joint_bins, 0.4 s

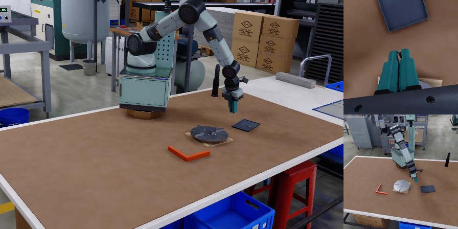R joints -51 51 23 102 -6 24 110, 135 464 114, -22 18 -96, 64 77 0, 6. Camera 1976 261 739, -94 -5 -35, -8 99 7

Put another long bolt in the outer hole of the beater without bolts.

228 152 187 167 138 100 69 1
